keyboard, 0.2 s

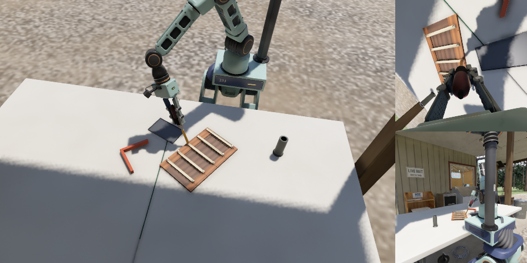R -39 899 860, 35 89 -31, -69 46 55, 30. Base. Camera 1035, 4 75 66, 100 -5 0

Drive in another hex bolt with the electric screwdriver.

> r5 s1 x29
